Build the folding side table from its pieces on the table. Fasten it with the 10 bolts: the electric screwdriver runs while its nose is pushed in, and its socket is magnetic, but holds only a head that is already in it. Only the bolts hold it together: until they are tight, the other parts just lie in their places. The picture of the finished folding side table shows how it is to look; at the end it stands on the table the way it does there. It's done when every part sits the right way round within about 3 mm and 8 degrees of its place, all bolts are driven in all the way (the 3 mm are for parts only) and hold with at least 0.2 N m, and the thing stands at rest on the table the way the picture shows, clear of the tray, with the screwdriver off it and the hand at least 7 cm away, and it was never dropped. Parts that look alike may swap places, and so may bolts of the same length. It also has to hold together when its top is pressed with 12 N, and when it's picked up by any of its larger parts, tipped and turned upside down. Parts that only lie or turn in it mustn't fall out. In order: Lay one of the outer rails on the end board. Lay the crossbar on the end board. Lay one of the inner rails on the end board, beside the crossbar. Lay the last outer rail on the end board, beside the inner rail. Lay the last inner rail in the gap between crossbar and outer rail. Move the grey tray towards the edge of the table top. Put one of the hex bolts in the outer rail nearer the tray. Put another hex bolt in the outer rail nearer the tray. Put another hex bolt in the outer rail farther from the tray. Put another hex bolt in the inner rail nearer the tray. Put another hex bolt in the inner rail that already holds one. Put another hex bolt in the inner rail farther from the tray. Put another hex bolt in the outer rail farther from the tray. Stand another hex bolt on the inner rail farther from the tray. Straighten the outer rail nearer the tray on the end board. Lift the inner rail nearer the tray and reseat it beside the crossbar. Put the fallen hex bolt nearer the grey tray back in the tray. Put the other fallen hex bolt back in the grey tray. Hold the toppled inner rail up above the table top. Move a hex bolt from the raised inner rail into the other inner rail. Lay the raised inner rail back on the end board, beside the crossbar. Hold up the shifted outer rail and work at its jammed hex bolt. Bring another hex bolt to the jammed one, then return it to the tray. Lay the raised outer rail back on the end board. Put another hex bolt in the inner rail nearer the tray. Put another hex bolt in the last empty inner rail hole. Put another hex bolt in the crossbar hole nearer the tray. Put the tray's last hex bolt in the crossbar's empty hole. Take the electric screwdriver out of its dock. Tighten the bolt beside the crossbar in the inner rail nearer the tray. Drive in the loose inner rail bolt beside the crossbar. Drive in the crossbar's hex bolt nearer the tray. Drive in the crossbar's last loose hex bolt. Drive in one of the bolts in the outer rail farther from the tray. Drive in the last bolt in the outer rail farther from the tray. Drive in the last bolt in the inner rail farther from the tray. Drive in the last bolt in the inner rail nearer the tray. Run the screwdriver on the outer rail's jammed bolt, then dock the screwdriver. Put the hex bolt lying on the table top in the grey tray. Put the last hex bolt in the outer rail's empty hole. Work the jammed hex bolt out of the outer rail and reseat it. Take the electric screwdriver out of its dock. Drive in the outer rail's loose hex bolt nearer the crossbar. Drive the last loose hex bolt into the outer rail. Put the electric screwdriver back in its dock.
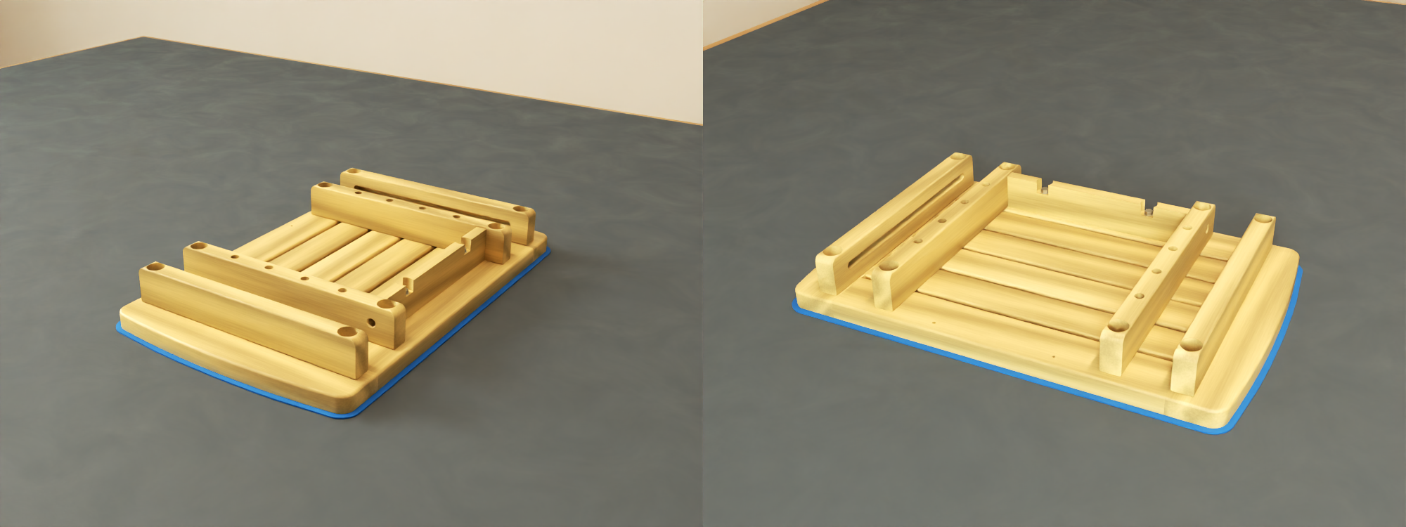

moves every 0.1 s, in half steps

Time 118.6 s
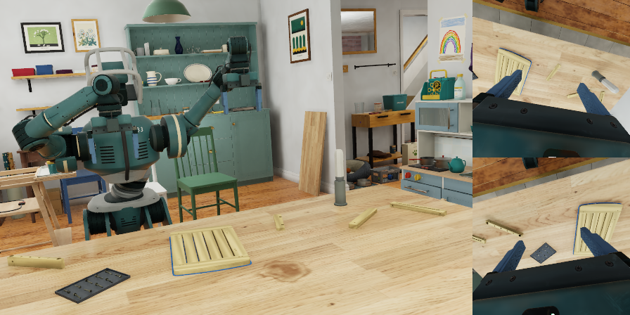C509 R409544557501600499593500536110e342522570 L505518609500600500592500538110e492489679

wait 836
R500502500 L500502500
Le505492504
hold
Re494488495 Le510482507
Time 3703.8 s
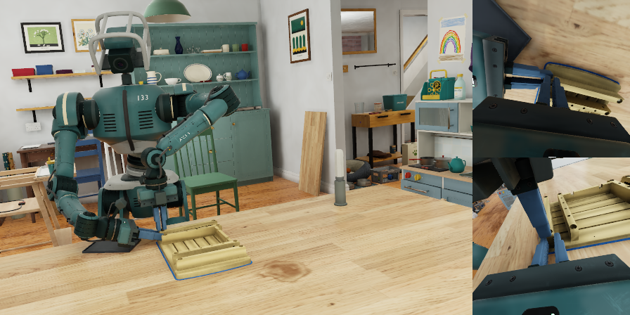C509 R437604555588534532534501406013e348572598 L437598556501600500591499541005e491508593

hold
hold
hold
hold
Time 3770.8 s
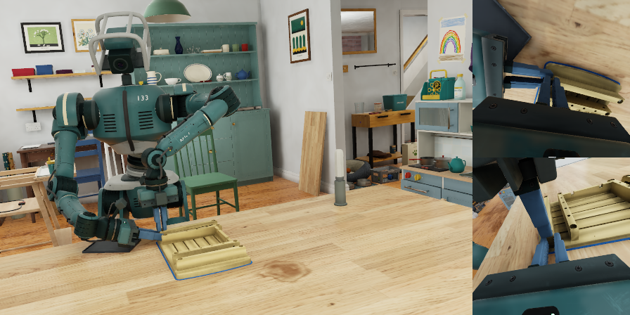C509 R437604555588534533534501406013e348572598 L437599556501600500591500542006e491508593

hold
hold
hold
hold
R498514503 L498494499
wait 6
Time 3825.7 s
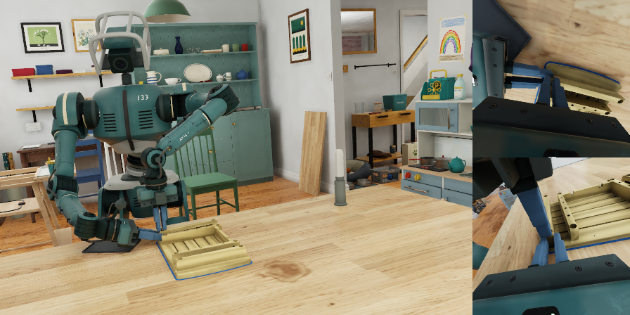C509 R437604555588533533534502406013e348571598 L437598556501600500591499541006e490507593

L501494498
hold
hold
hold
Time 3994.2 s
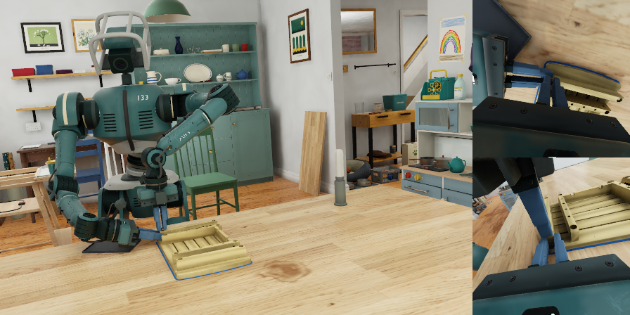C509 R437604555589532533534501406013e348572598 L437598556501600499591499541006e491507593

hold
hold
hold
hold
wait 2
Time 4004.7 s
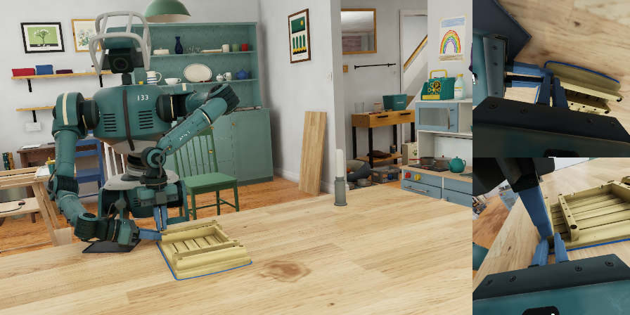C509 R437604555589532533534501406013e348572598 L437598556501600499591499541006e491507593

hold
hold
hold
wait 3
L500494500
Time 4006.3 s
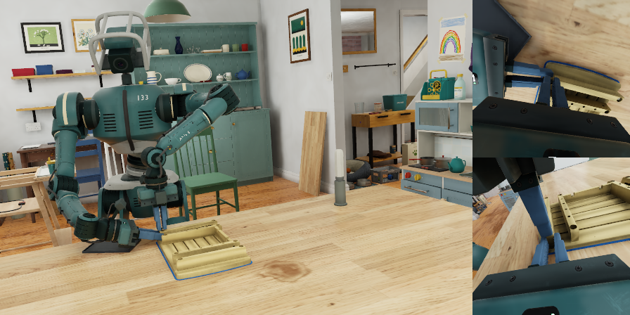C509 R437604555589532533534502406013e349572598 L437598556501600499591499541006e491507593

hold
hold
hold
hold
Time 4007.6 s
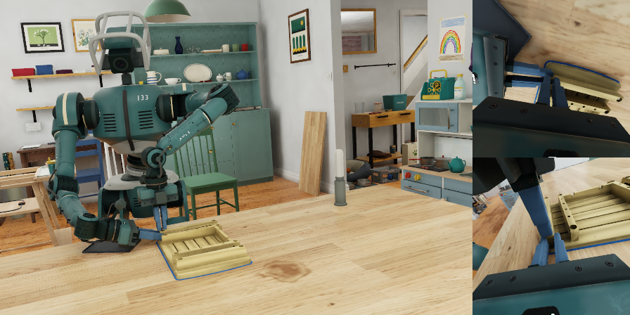C509 R437604555589532533535501406013e349572598 L437598556501600499591499542006e491507593

hold
hold
hold
hold
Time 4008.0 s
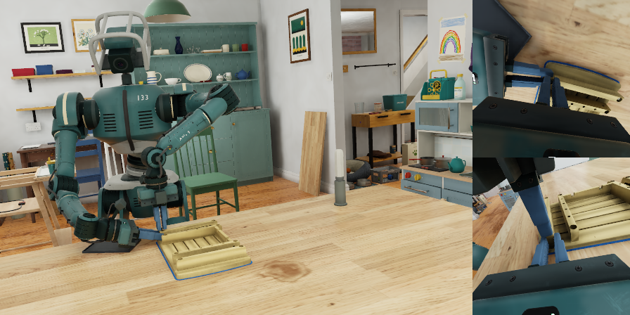C509 R437604555589532533535501406013e349572598 L437598556501600499591499541006e491507593

hold
hold
hold
hold
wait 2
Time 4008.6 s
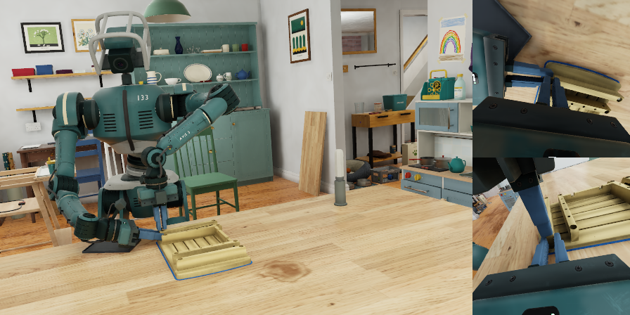C509 R437604555589532533535501406013e349572598 L437598556501600499591499541006e491507593

hold
hold
hold
hold
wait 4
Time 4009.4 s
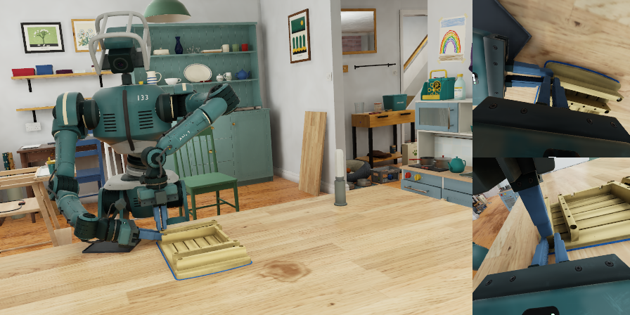C509 R437604555589532533535501406013e349572598 L437598556501600499591499541006e491507593

hold
hold
hold
hold
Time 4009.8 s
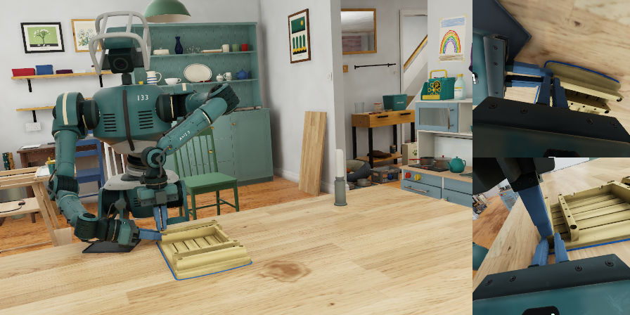C509 R437604555589532533535501406013e349572598 L437598556501600499591499541006e491507593

hold
hold
hold
hold
hold
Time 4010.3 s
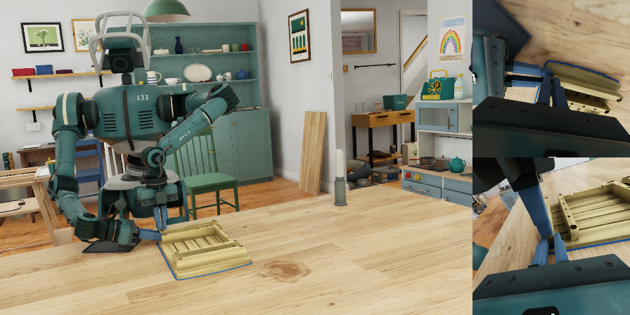C509 R437604555589532533535501406013e349572598 L437598556501600499591499541006e491507593

hold
hold
hold
hold
hold
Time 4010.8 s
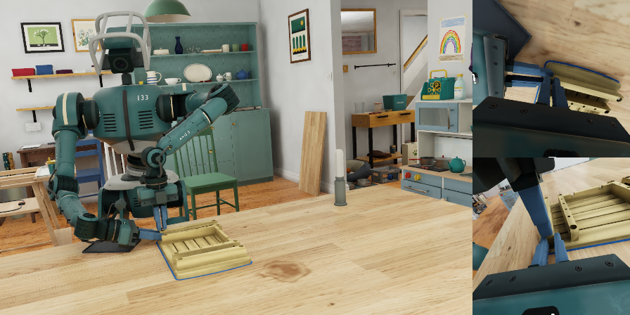C509 R437604555589532533535501406013e349572598 L437598556501600499591499541006e491507593

hold
hold
hold
hold
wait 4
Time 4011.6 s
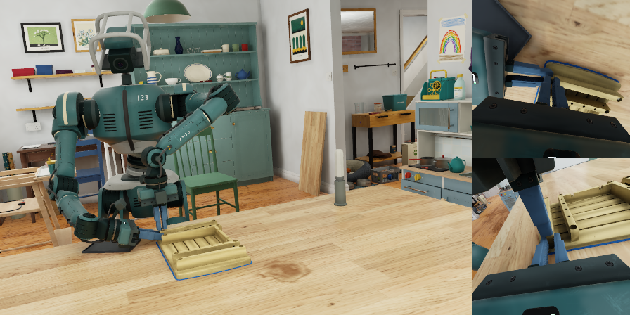C509 R437604555589532533535501406013e349572598 L437598556501600499591499541006e491507593

hold
hold
hold
hold
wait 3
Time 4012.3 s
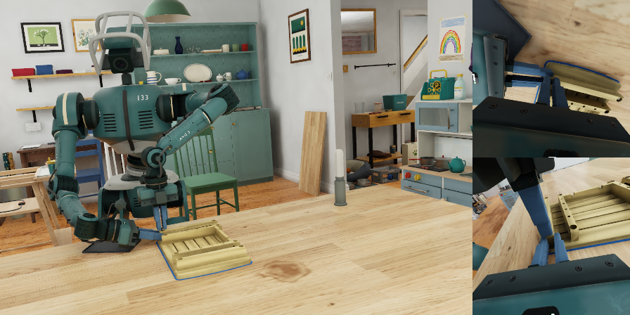C509 R437604555589532533535501406013e349572598 L437598556501600499591499541006e491507593

hold
hold
hold
hold
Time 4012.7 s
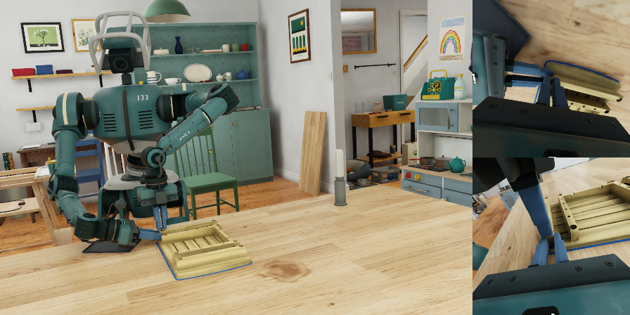C509 R437604555589532533535501406013e349572598 L437598556501600499591499541006e491507593

hold
hold
hold
hold
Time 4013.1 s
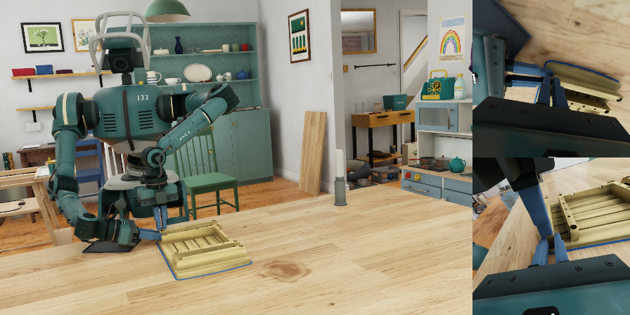C509 R437604555589532533535501406013e349572598 L437598556501600499591499541006e491507593

hold
hold
hold
hold
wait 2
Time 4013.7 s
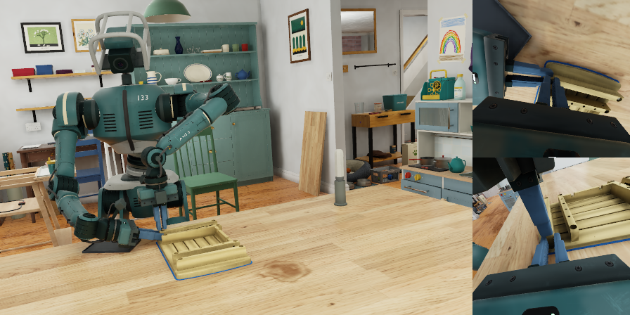C509 R437604555589532533535501406013e349572598 L437598556501600499591499541006e491506593

hold
hold
hold
hold
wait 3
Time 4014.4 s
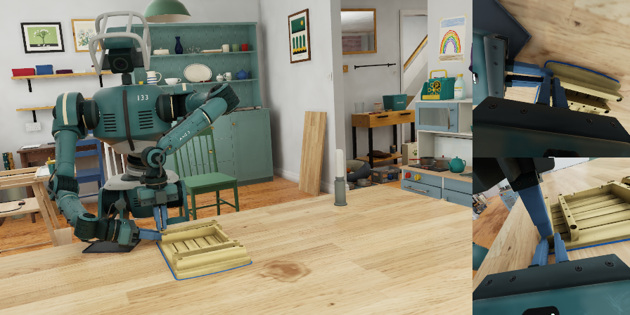C509 R437604555589532533535501406013e349572598 L437598556501600499591499541006e491506593

hold
hold
hold
hold
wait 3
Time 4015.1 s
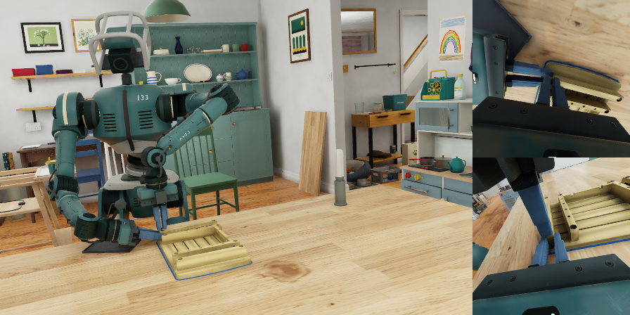C509 R437604555589532533535501406013e349572598 L437598556501600499591499541006e491506593

hold
hold
hold
hold
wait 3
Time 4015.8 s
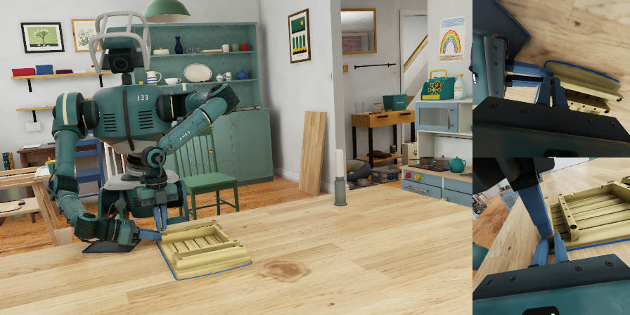C509 R437604555589532533535501406013e349572598 L437598556501600499591499541006e491506593

hold
hold
hold
hold
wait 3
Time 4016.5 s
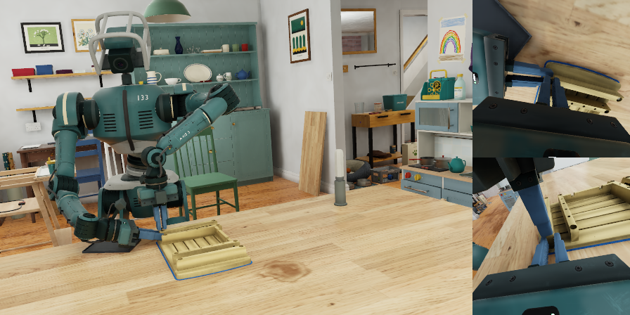C509 R437604555589532533535501406013e349572598 L437598556501600499591499541006e491506593

hold
hold
hold
hold
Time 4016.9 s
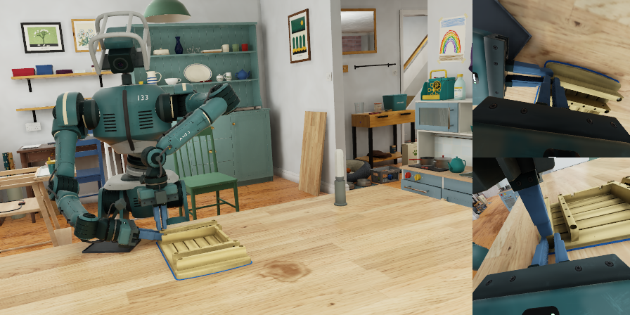C509 R437604555589532533535501406013e349572598 L437598556501600499591499542006e491506593

hold
hold
hold
hold
hold
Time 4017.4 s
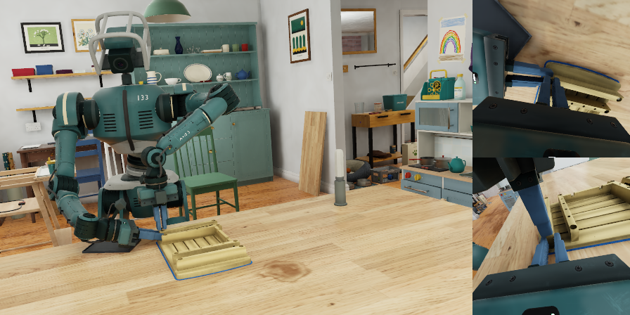C509 R437604555589532533535501406013e349572598 L437598556501600499591499541006e491506593

hold
hold
R496516502 L500494497
hold
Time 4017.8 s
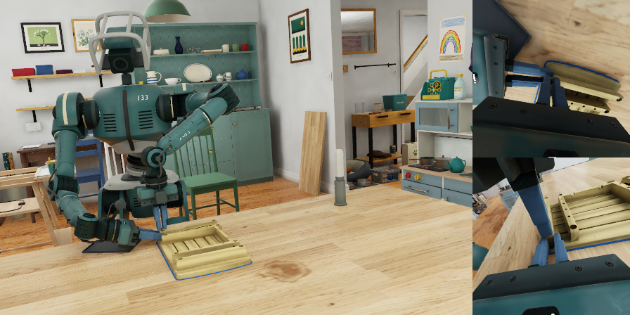C509 R437604555589532533534502406013e349572598 L437598556501600499591499541006e491506593

L500494500
hold
hold
hold
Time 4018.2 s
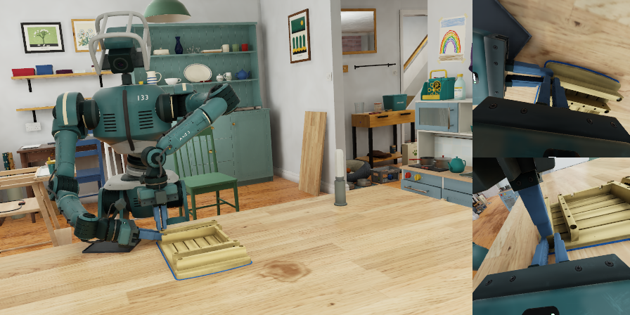C509 R437604555589532533534501406013e349572598 L437598556501600499591499541006e491506593

hold
hold
hold
hold
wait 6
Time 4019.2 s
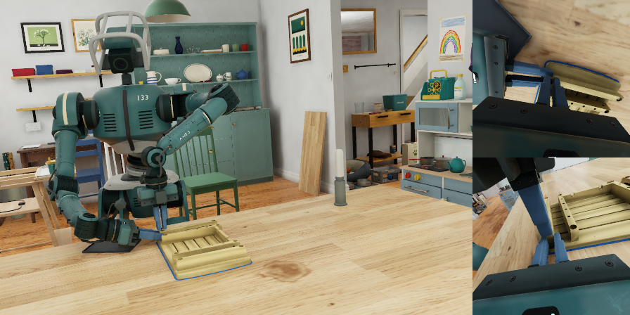C509 R437604555589532533534501406013e349572598 L437598556501600499591499541006e491506593

hold
hold
hold
hold
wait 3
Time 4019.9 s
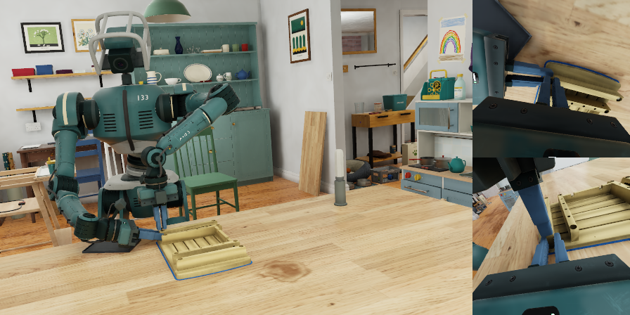C509 R437604555589532533534501406013e349572598 L437598556501600499591499541006e491506593

hold
hold
hold
hold
